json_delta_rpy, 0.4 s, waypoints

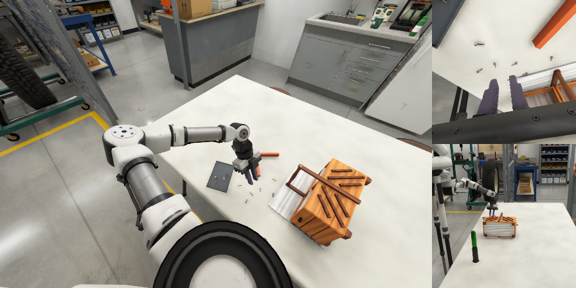R 596 -114 74, -36 -36 -86, 71 -70 0, 20. Base. Head 5 49. Camera 248 7 689, 65 6 -76, 9 -100 0

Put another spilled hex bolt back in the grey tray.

{"arm": {"position": {"x": -17.6, "y": -90.0, "z": -25.2}, "rotation": {"roll": -1.9, "pitch": 1.7, "yaw": -14.9}}, "base": {"forward": -0.1, "left": -0.1, "turn_left": 0.0}}
